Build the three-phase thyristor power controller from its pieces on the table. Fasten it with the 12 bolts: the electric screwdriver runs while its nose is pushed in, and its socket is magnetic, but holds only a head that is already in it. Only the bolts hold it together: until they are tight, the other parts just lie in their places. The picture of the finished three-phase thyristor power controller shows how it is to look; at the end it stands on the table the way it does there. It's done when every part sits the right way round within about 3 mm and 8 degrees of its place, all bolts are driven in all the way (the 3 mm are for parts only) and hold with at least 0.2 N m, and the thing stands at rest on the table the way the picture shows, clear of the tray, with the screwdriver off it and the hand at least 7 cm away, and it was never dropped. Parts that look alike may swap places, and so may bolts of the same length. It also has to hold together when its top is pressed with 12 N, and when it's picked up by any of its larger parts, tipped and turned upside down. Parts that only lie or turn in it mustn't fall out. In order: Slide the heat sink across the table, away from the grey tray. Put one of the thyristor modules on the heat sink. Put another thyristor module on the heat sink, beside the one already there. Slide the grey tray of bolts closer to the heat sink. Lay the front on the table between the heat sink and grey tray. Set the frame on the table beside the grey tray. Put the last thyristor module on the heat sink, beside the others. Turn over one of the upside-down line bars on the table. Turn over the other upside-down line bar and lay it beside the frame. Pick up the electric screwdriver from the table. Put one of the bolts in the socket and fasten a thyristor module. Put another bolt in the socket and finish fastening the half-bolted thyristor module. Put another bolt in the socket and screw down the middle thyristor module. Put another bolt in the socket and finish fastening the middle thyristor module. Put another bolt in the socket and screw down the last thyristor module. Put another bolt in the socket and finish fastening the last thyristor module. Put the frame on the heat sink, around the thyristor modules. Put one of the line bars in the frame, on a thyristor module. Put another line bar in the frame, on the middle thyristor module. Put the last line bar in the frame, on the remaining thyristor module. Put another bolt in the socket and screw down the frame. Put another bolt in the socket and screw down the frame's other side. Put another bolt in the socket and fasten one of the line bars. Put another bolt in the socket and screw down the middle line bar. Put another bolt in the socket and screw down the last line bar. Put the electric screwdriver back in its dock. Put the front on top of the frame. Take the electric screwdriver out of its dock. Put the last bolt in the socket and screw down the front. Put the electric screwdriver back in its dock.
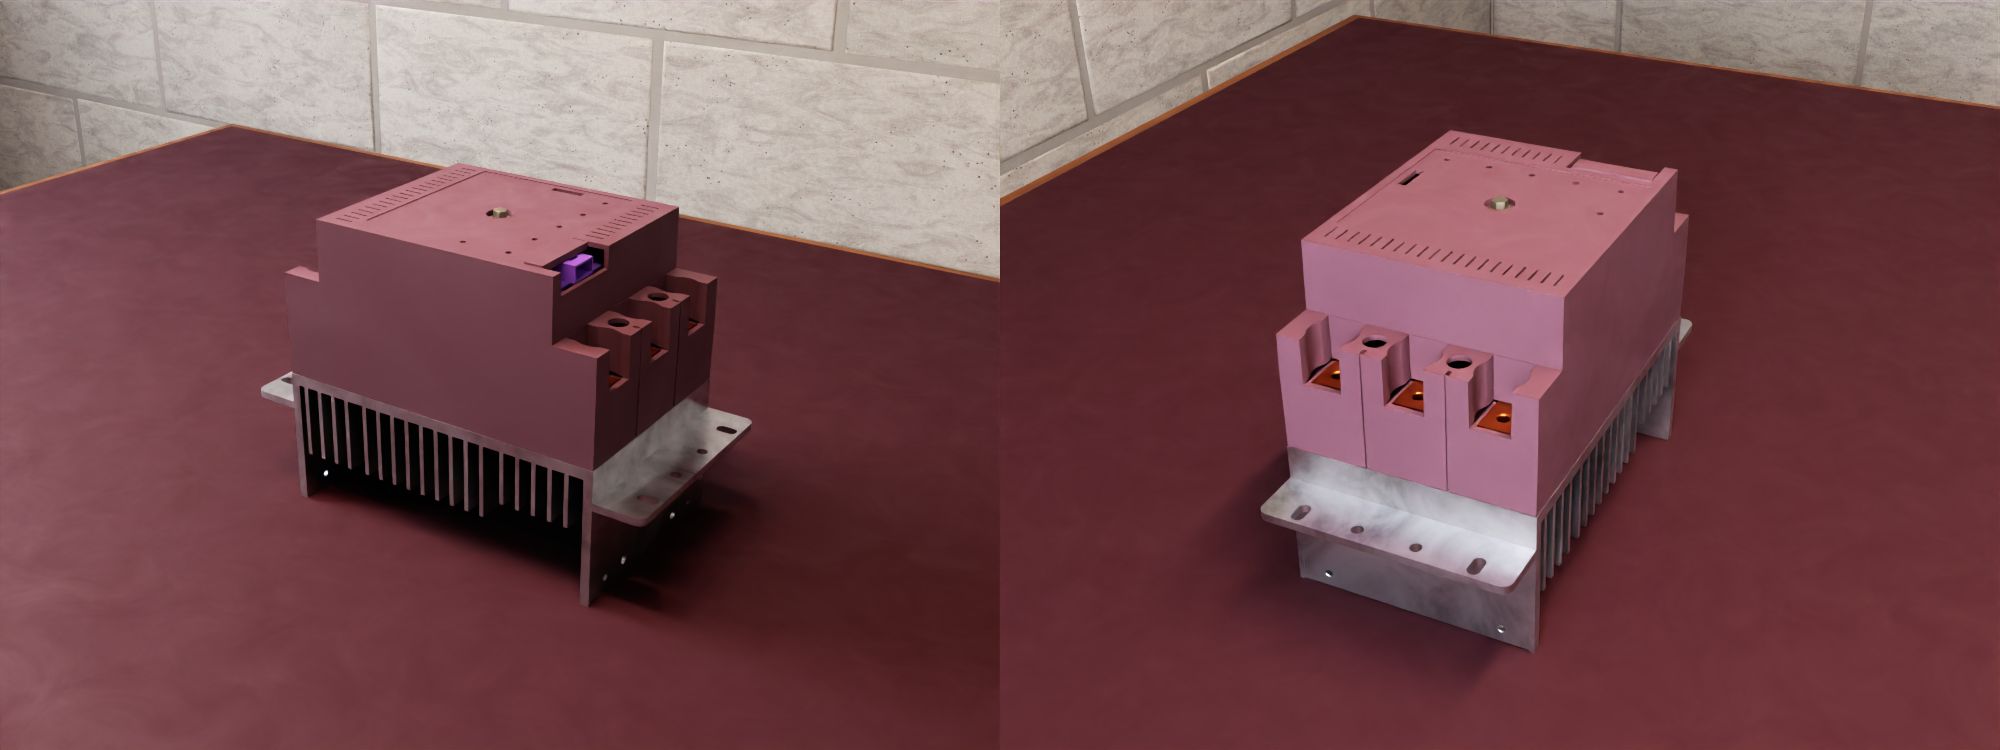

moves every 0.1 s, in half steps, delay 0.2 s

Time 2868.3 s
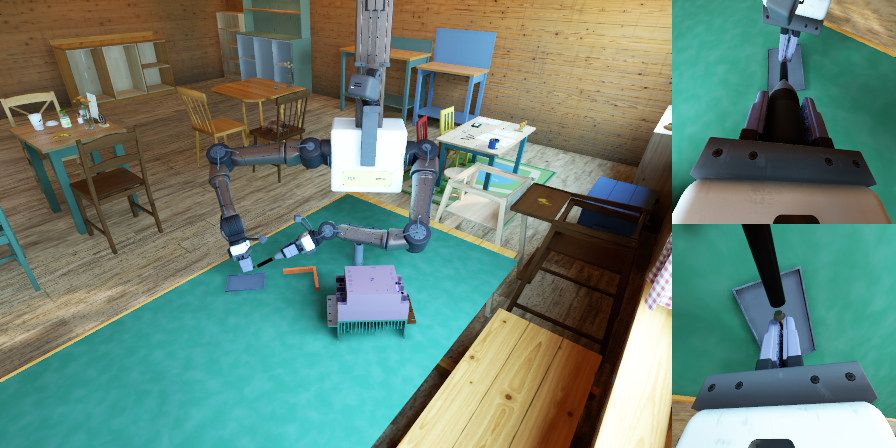C532 R415743552528591469500467406004e380662635 L452725557411543485500533594037e574707557

hold
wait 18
R500500500500500500504
R506498499
R513498497
R511498496
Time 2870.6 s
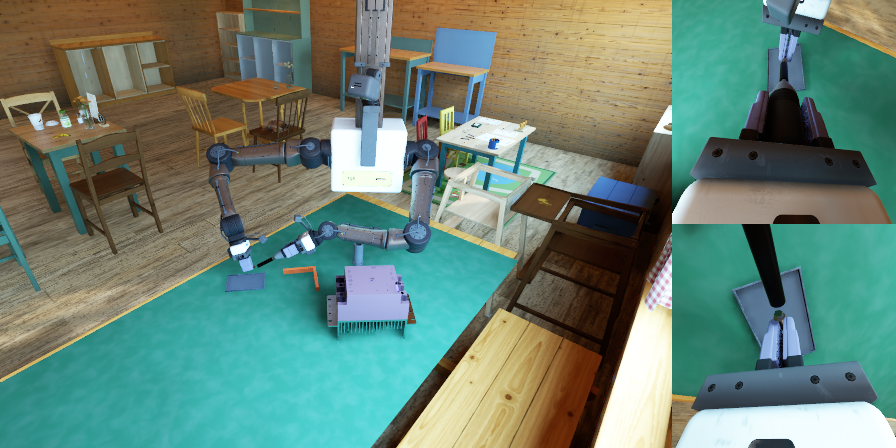C532 R415743552528591469500467405004e380662635 L452725557411543485500533594037e574707557

hold
hold
hold
hold
hold
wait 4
